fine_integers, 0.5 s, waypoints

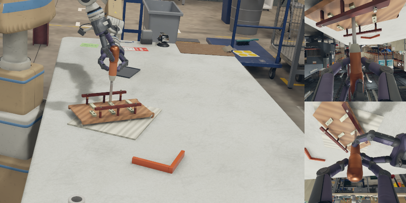R 461 -96 220, 45 6 -89, -13 99 0, 29, tips 0 -23 145, 0 22 145. L 459 -90 170, 35 -89 -31, 93 36 0, 23, tips 0 21 145, 0 -19 145. Base. Camera 1030 -1779 739, -22 91 -36, 96 27 9
46078,-9573,21980,-1747,26658,425,2876,0,-2326,14514,0,2210,14523,45950,-8972,17034,11094,16269,-8071,2270,0,2079,14454,0,-1850,14496,0,0,0

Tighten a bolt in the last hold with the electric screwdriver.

46111,-9540,21815,-1724,26691,415,1397,0,-56,13610,0,-1060,12950,45986,-9046,16846,11102,16295,-8082,778,0,-65,13555,0,1446,12796,-7,13,1
